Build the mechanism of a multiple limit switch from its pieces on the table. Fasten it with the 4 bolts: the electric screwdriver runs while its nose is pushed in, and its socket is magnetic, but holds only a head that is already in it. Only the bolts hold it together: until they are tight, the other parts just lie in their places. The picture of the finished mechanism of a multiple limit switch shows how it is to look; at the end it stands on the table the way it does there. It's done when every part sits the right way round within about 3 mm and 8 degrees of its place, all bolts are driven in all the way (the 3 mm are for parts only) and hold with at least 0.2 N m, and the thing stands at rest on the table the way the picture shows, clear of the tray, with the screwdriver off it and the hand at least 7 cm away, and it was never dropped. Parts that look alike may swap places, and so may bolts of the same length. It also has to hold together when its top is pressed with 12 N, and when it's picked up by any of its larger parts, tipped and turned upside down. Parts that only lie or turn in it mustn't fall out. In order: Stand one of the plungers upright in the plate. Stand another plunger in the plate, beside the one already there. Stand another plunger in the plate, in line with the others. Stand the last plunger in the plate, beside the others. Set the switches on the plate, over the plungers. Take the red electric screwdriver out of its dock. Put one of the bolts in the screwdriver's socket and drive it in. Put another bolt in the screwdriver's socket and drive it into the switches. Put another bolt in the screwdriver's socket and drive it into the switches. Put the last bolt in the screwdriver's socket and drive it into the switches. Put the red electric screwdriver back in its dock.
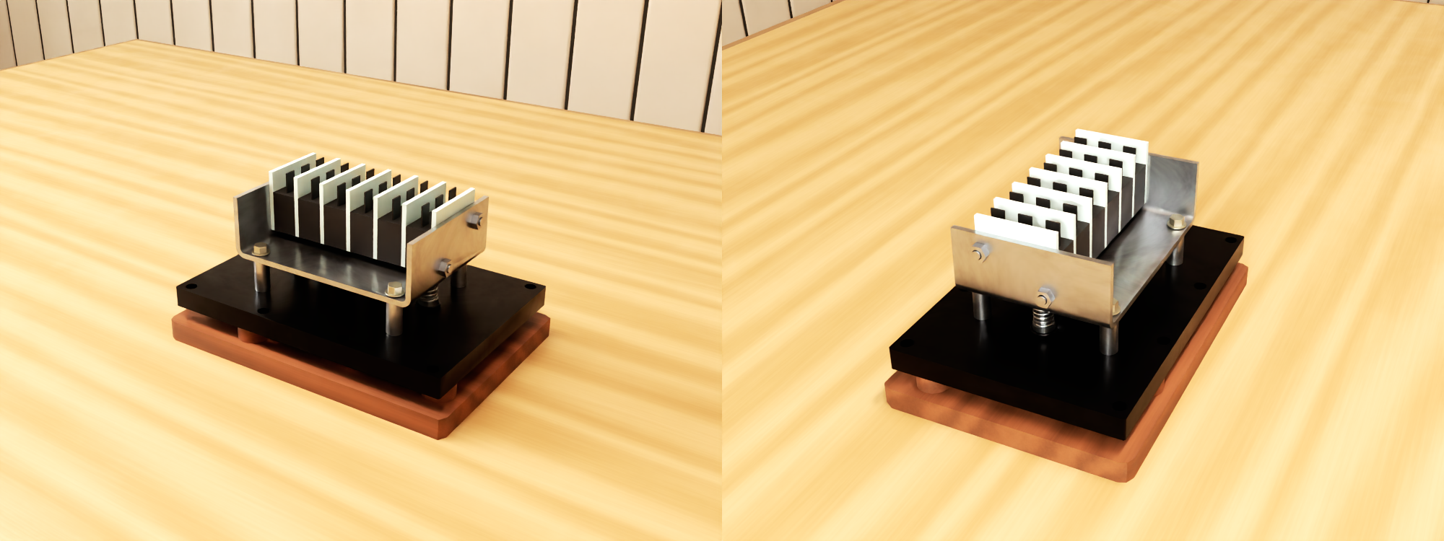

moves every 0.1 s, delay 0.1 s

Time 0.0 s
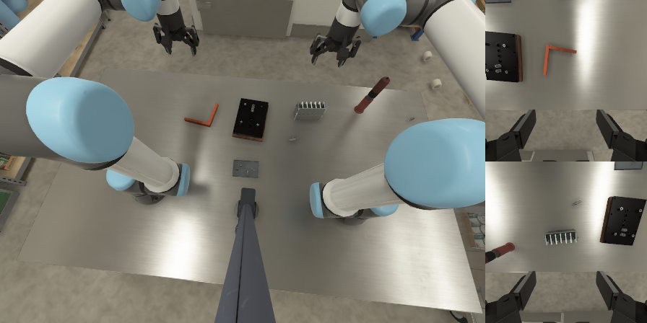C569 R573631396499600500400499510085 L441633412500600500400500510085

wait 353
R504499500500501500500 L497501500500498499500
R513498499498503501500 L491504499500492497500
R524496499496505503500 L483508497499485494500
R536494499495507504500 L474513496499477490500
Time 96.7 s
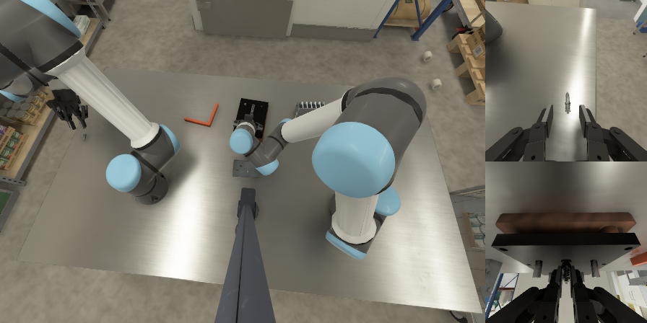C569 R506692374514569571402499520011 L310692368507571430400500491040

L499516491
L499518491500499500500
L499515494
L500513497
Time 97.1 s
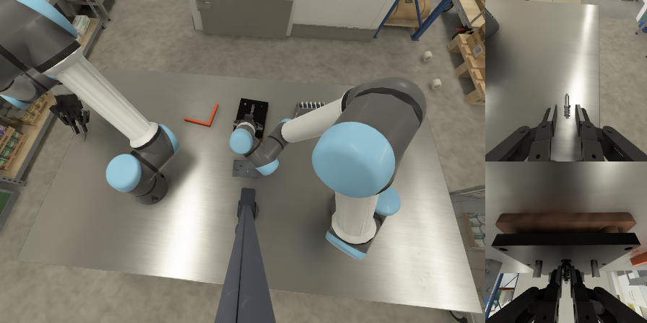C569 R506692374514569571402499520011 L309699365508571430401501489028

L500510499
hold
L499501500500500501472
hold
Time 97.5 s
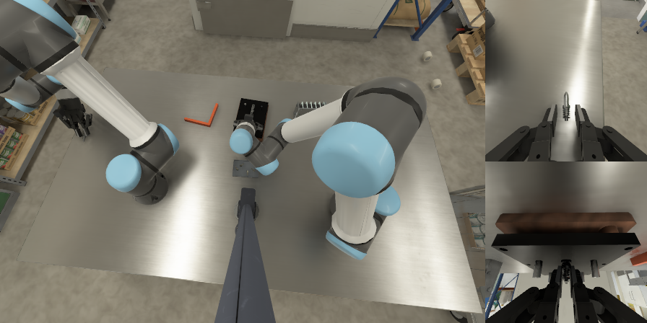C569 R506692374514569571402499520011 L309702364508570430401500489027

L500501500
hold
hold
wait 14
R500501500500500500515 L500496500
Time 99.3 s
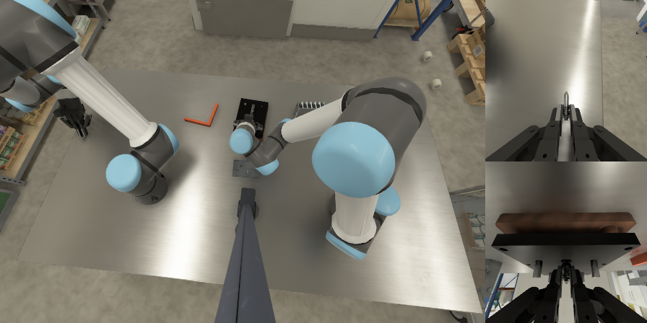C569 R506692374514569571402499520011 L309702365508571430401500489011

R500501500500500500510 L500487500
L502477501501500500500
L506469501
R500495500 L513468501503500499500
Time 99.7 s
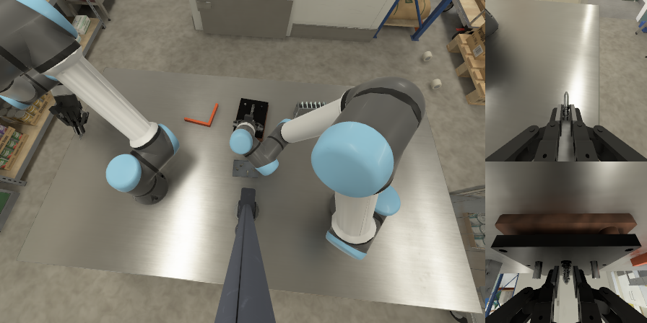C569 R506692374514569571402499520021 L310693365507571430401500489011

R500487500 L523474500505501499500
R500476500497500500500 L533482500507501499500
R500466499492499501500 L541490501510501499500
R506464500488495500500 L547495502511501499500
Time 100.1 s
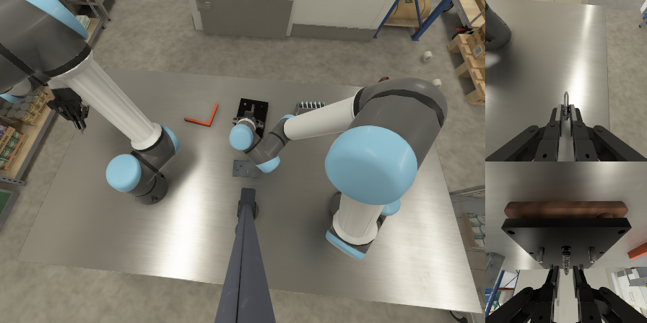C569 R506682374513573567402500519021 L324685365507578438400502491011

R519471504486488497500 L550497503512502500500
R530480508486480495500 L550498502512502500500
R539487511487474493500 L549496502512501499500
R544491512489471492540 L549495501512501498500
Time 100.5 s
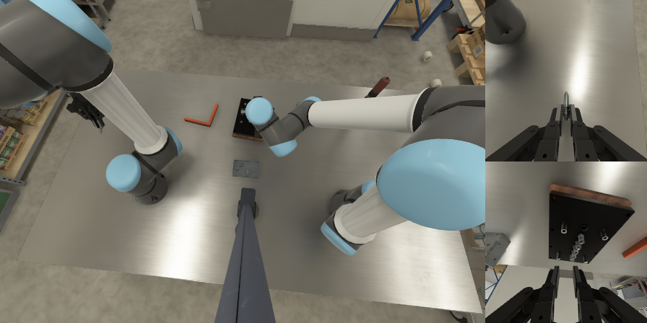C569 R518673377502584554401508491021 L346683366506588453400503494011

R545492511489470492540 L550494501512501499500
R546492512489469491540 L552495501512502499500
R546491513489469491519 L552496501512502499500
R544492513489470491500 L550496501512501498500
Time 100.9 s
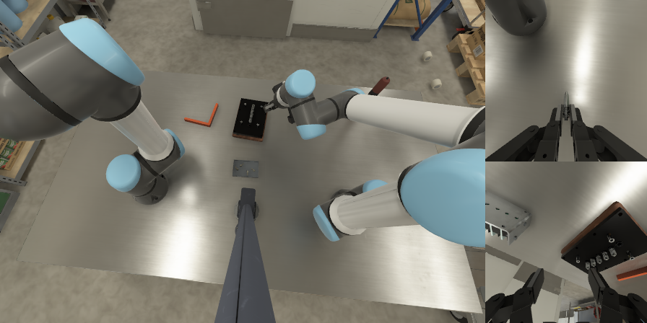C569 R538669382491592539417515446077 L368681366505595469400505498011

R545491513489470491500 L549495501513501498500
R544492512489471491500 L548496501512502499500
R545493511489470490500 L551496500512502499500
R544494510489471490500 L551496500512501498500
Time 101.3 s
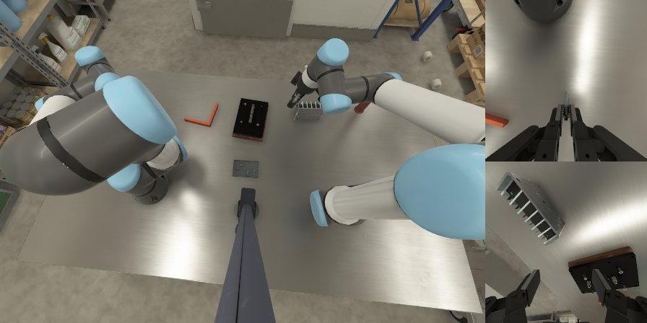C569 R557666387489598519452512413076 L390680366505599486400505502011

R543493510490471491500 L550496501512501498500
R539498509490473492500 L550496502512502498500
R532507507492479493500 L550496501512502498500
R524516505494485494500 L549496500512502498500
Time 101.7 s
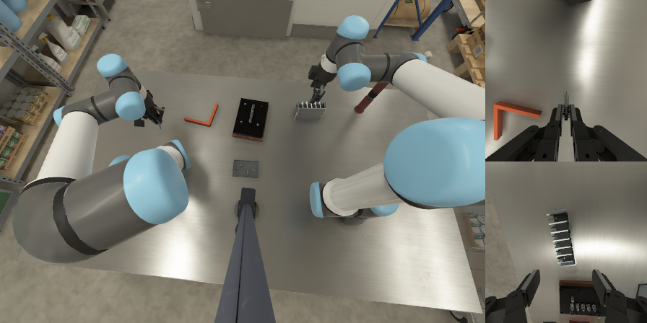C569 R574665391495600503489503401076 L412678367506600504400506505011

R514521503497491496500 L549497500512502499500
R507521502499496497500 L550497502512502499500
R502517501500498498500 L551495504512502498500
R500511501 L552494504512502498500
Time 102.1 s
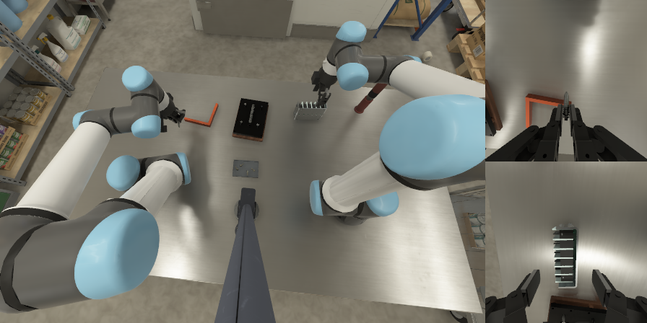C569 R578673392499600500499500400076 L433677367507597521401505509011

R500505501 L551494503512502499500
L551496502513502499500
L551497502513502498500
L551497502512501498500
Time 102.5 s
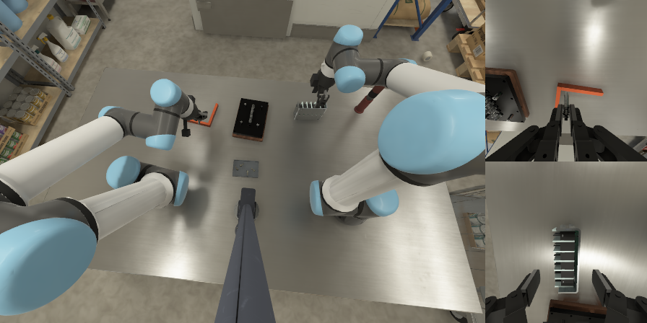C569 R578675392499600500499500400076 L455675368509592538401504513011

L553497502512501499500
L552498501513502499500
L550497501513503499500
L549497502512502498500
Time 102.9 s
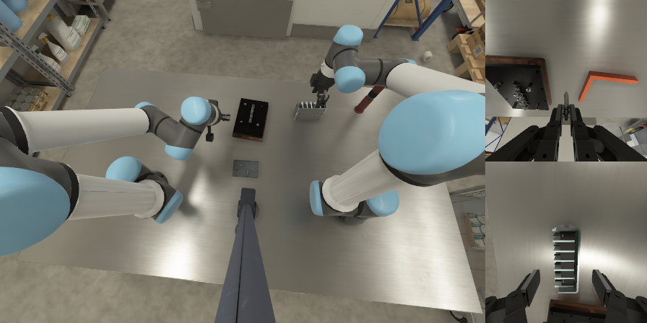C569 R578675392499600500499500400076 L477673368511584554401502516011

L550497504512502498500
L549498504512502499500
L545500503511502499500
L536506502509502499500
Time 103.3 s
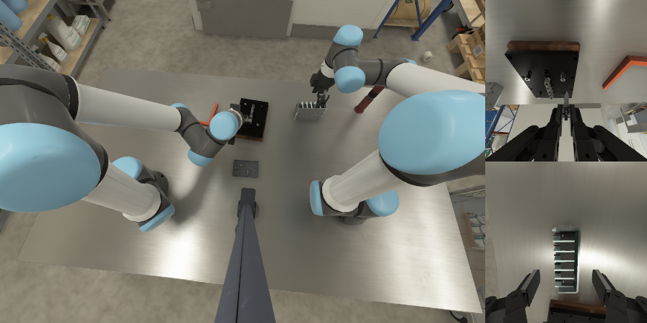C569 R578675392499600500499500400076 L498672369513574566402501518011

L523514502507501499500
L513518501
L507517500502501500500
L503512500
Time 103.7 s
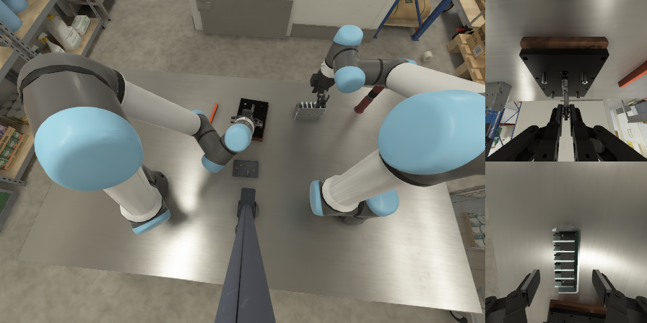C569 R578675392499600500499500400076 L505678369514569571402500520011

hold
hold
hold
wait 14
L500502500
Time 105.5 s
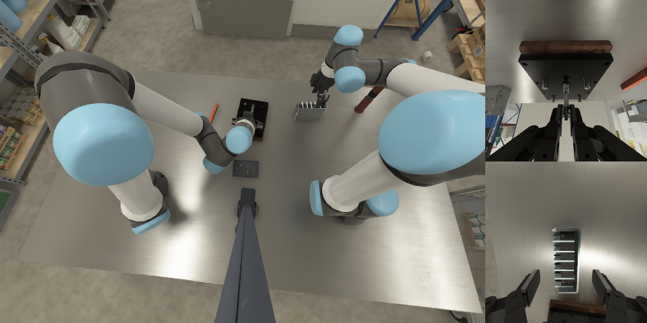C569 R578675392499600500499500400076 L505680369514569571402500520011

L500507500
L500511500
L500513500500499500500
L500512500
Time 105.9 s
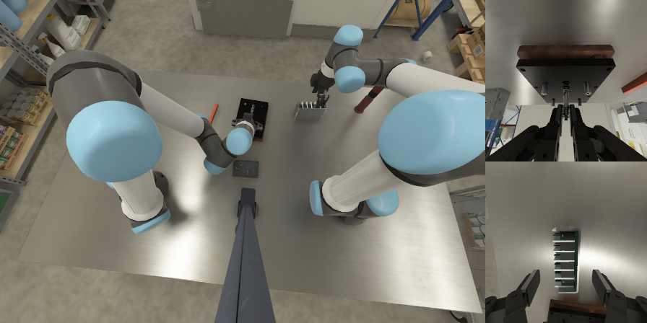C569 R578675392499600500499500400076 L505684369514569571402500519011

L500510500
L500508500
L500509500
L500509500
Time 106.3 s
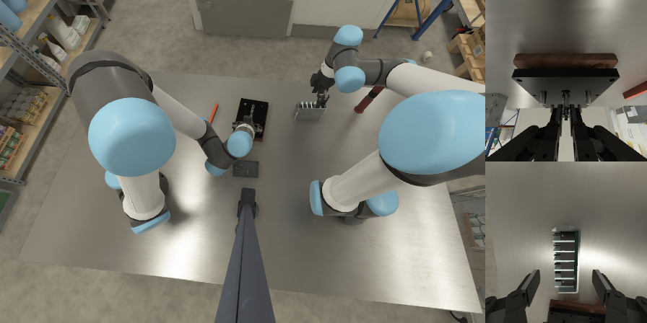C569 R578675392499600500499500400076 L505688369514569571402500519011

L500508500
L500508500
L500508500
L500508500
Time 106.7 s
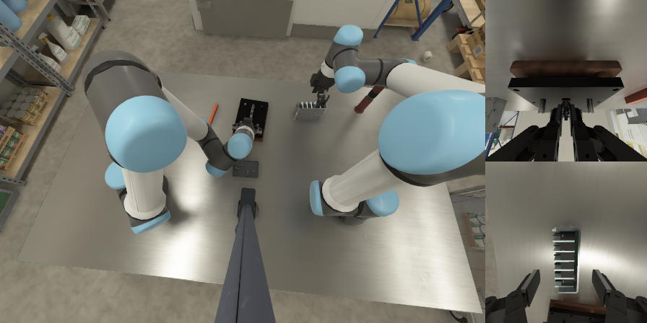C569 R578675392499600500499500400076 L505691369514569571402500519011

hold
hold
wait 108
R500500500500500500495
R500506500
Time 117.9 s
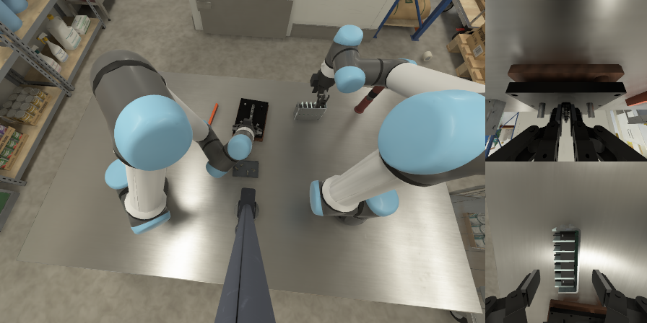C569 R578675392499600500499500400076 L505692369514569571402500519011

R500512500
R499516500
R499516501
R500516500
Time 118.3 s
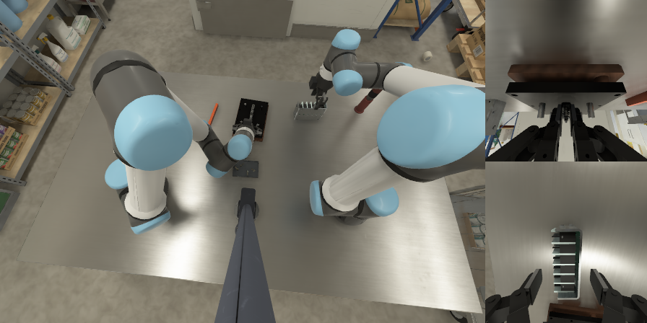C569 R578680392499600500499500400071 L505692369514569571402500519011

R500515500
R500515500
R500514500
R500514500
